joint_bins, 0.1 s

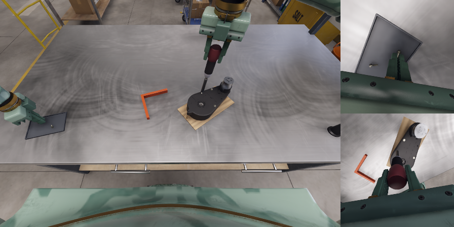R joints 109 30 -88 91 -123 118 41, 531 -137 1009, 0 0 -100, -34 -94 0, 34. L joints 90 80 -108 83 112 -73 -35, 423 557 776, 1 -1 -100, 85 53 0, 3. Torso joints 266. Base. Head 0 60. Camera 163 0 1284, 50 0 -87, 0 -100 0

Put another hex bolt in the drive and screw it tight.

127 128 128 128 128 127 128 57 128 128 128 128 128 128 128 0 128 128 128 128 128 128
